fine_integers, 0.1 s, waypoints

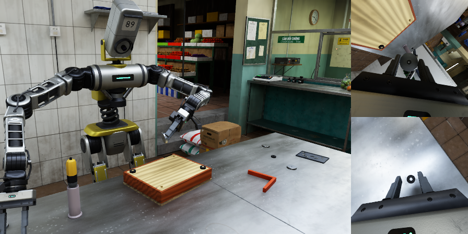R 538 -576 45, 47 -18 -86, -37 -93 0, 43. L 483 9 222, 18 -81 -56, 68 -31 66, 47. Base. Camera 1377 -626 587, -77 58 -25, 60 80 2
53756,-57609,4490,28944,-5498,7825,4298,48318,929,22227,19811,9056,-2376,4687,0,0,0

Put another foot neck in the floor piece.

53694,-57512,2021,28978,-5506,7809,3906,48327,924,22228,19808,9055,-2380,3701,-2,1,3
